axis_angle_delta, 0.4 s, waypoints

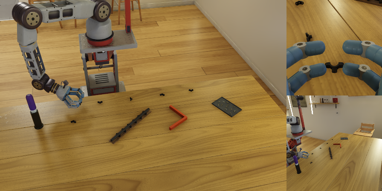R 546 -155 54, 35 82 -45, 92 -38 2, 22, tips 18 -19 131, 18 19 131, -18 20 131, -18 -20 131. Base. Camera 1806 -77 1125, -75 17 -64, 21 98 1

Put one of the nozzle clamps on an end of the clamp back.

position: -0.1 0.0 0.7; rotation: 0.73 -0.10 0.68 0.1; thumb: 0.0 0.0 0.0; index: 0.0 0.0 0.0; middle: 0.0 -0.2 -0.1; ring: 0.0 0.4 -0.1
